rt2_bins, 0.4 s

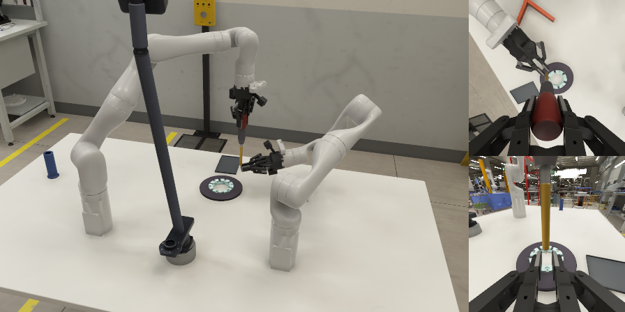R 453 -121 101, -34 92 -19, 94 34 0, 16. L 442 -100 310, 0 1 -100, -93 36 0, 34. Camera -1001 -411 991, 85 20 -49, 24 -97 2

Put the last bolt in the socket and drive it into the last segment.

0 129 126 114 116 123 128 38 127 131 126 128 128 124 183
